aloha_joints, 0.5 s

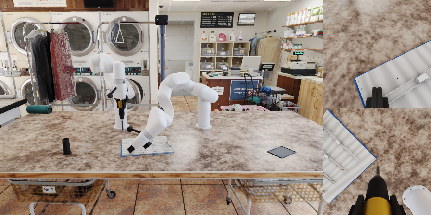R joints 40 -53 -21 152 -16 79 65, 295 -279 247, 0 1 -100, -57 -82 -1, 35. L joints -116 -62 137 78 93 72 -118, 532 -187 41, -22 -68 -70, -95 32 -1, 0. Camera 1715 -6 627, -96 0 -27, 0 100 0
[-2.029, -1.076, 2.390, 1.355, 1.623, 1.262, -2.058, 0.00, 0.700, -0.933, -0.369, 2.658, -0.288, 1.382, 1.136, 0.40]

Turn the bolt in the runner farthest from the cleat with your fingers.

[-2.023, -1.072, 2.383, 1.358, 1.611, 1.266, -2.045, 0.17, 0.700, -0.933, -0.368, 2.655, -0.286, 1.385, 1.136, 0.00]
